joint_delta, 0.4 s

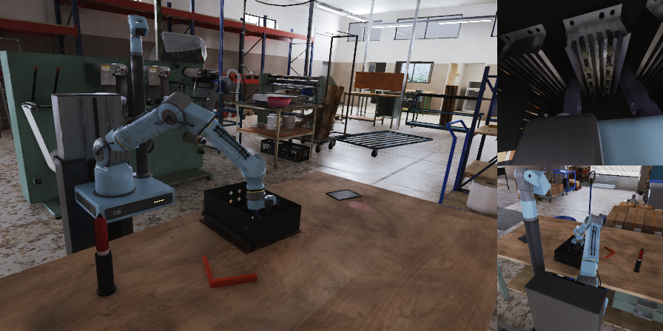R joints -11 56 26 82 -58 49 -130, 643 264 52, 22 -3 -98, 9 100 -1, 46. Torso joints 481. Base. Camera 1336 -495 559, -68 68 -28, 70 71 4

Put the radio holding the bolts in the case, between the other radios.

R500505499498501499502494 B500500500
